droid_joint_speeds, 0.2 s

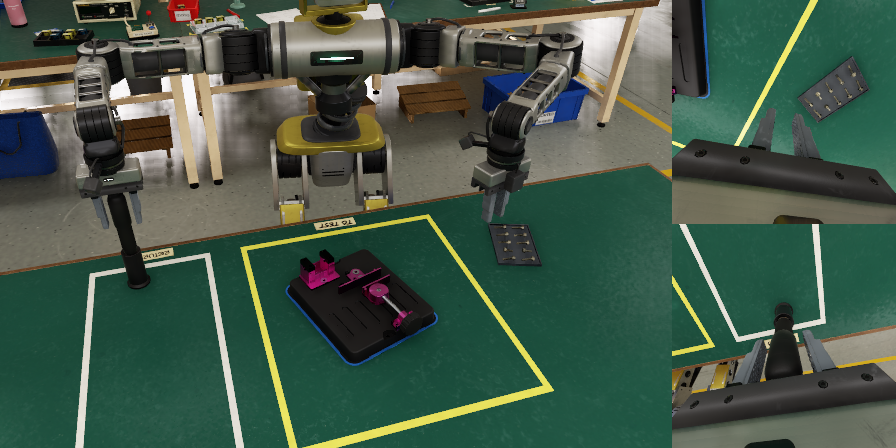R joints 103 79 -103 94 -88 90 4, 406 -457 167, 0 0 -100, 18 -98 0, 52. L joints 100 59 -104 103 -86 84 -109, 439 289 152, -1 0 -100, -47 88 0, 24. Torso joints 372. Base. Camera 1365 -127 841, -80 8 -60, 10 99 0

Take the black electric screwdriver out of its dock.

[-0.07, -0.01, -0.02, -0.01, -0.02, -0.09, 0.00, 0.53, 0.00, 0.00, 0.00, 0.00, 0.00, 0.00, 0.00, 0.78, 0.000, 0.000, 0.000, 0.00]
